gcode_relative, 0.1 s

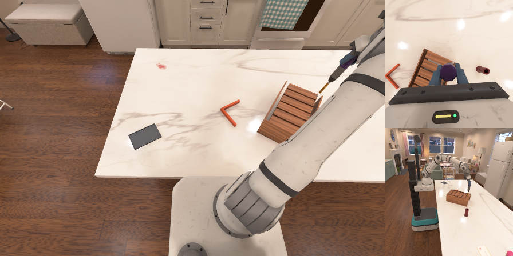R 593 -491 320, 38 -3 -93, -9 -100 0, 30. Base. Head 0 58. Camera -7 150 759, 53 0 -85, 0 -100 0

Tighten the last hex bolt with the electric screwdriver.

G91 G1 X0.2 Y-0.5 Z-4.3 A0.0 B0.0 C0.0 S0.0
